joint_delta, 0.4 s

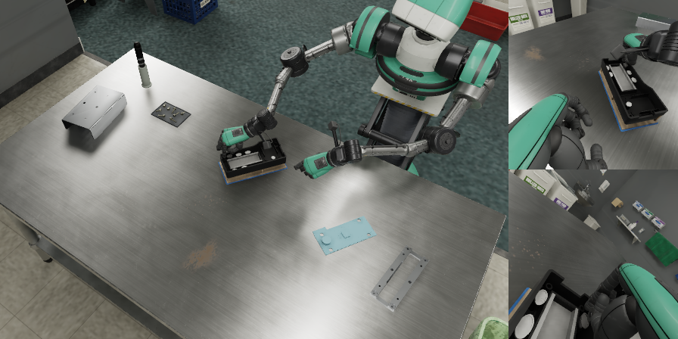R joints 54 51 -47 78 8 -67 69, 658 -470 68, 20 -30 -93, 72 -60 35, 0, tips 21 44 80, 17 48 124, 6 43 74, -10 40 66, -22 39 60. L joints 68 -2 -48 59 66 -67 22, 564 -168 123, -43 -43 -79, -82 55 15, 16, tips 17 -25 107, 17 -69 108, 6 -43 74, -9 -40 66, -22 -39 60. Torso joints 210. Base. Camera 1529 248 1349, -53 -35 -77, -55 83 -1

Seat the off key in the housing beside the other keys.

R491506502518499492506500t500500500i500501500m499500500r500500500l500500500 L500500500500500500500499t500500500i500501500m500500499r500501500l501500500 B500500500
